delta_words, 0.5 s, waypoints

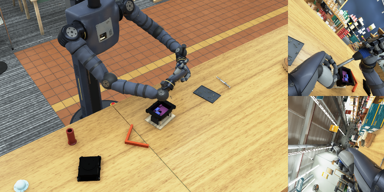R 184 1070 1489, -4 -52 85, 99 -14 -4, 0, tips 70 93 79, 21 38 76, 5 31 68, -11 30 66, -28 41 75. L 192 1252 1521, -60 18 -78, -79 -23 56, 0, tips 18 -41 105, 19 -50 107, 7 -45 63, -10 -43 56, -22 -42 51. Base. Camera 1415, 0 67 74, 100 1 0

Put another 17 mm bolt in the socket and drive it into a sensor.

R left 1 up 1 tipaway 0t494503500i500501496m500502495r500501496l500500497 L left 10 down 35 away 10 tipaway 18 ccw 5 tipright 10t500498499i500501498m500500502r500500502l500500500 B500500500
